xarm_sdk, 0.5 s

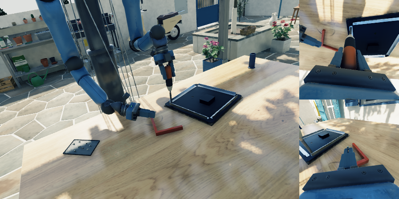R 492 29 836, 61 76 -24, 79 -61 9, 2. L 406 198 957, 30 -1 -95, 6 100 0, 39. Base. Camera 1183 -272 1342, -80 35 -49, 47 87 -16
right.set_servo_cartesian([491.9, 29.2, 836.4, 158.9, -75.4, 72.8])
right.set_gripper_position(18)
left.set_servo_cartesian([406.1, 198.4, 957.1, 179.8, 17.4, 176.8])
left.set_gripper_position(355)
base.move(0.0, 0.0, 0.0)

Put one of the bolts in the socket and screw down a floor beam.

right.set_servo_cartesian([492.9, 33.9, 836.7, 177.5, -76.3, 52.9])
right.set_gripper_position(39)
left.set_servo_cartesian([405.8, 198.2, 958.4, 179.8, 17.5, 176.8])
left.set_gripper_position(266)
base.move(0.0, 0.1, 0.0)
